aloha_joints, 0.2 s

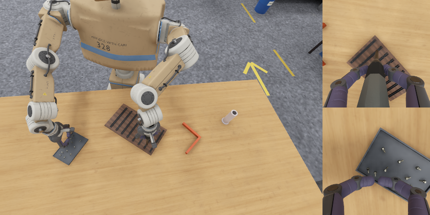R joints 92 -6 -133 25 -66 46 121, 517 -174 777, -8 11 -99, 98 16 -6, 5, tips 0 -11 130, 0 11 131. L joints 121 7 -135 65 -67 43 -100, 494 227 921, -4 2 -100, 42 -91 -3, 23, tips 0 19 146, 0 -20 146. Torso joints 423. Base. Camera 748 228 1637, -50 5 -86, -11 99 12
[2.108, 0.128, -2.351, 1.134, -1.165, 0.753, -1.754, 0.18, 0.000, 0.019, 0.146, 0.000, -0.020, 0.146, 1.598, -0.104, -2.329, 0.437, -1.152, 0.799, 2.107, 0.04, 0.000, -0.011, 0.130, 0.000, 0.011, 0.131, 0.423, 0.000, 0.000, 0.000]

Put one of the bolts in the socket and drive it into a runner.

[2.102, 0.127, -2.355, 1.128, -1.161, 0.751, -1.757, 0.06, 0.000, -0.003, 0.136, 0.000, 0.015, 0.128, 1.586, -0.110, -2.333, 0.432, -1.141, 0.794, 2.112, 0.04, 0.000, -0.011, 0.130, 0.000, 0.011, 0.131, 0.423, 0.000, 0.000, 0.000]
